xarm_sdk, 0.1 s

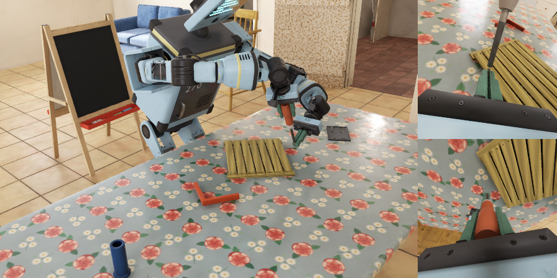R 590 -18 231, -4 42 -90, -87 -47 -18, 34. L 582 65 75, 8 -86 -50, -100 -9 1, 3. Base. Camera 1414 -1212 810, -66 62 -43, 70 71 -4
right.set_servo_cartesian([589.9, -17.7, 230.6, -168.9, 22.9, -57.3])
right.set_gripper_position(263)
left.set_servo_cartesian([582.0, 65.1, 75.5, 179.4, -60.0, -84.3])
left.set_gripper_position(20)
base.move(0.0, 0.0, 0.0)

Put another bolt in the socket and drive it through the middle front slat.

right.set_servo_cartesian([589.2, -15.9, 228.6, -168.9, 22.9, -57.3])
right.set_gripper_position(0)
left.set_servo_cartesian([582.0, 65.1, 76.5, 179.5, -60.0, -84.4])
left.set_gripper_position(43)
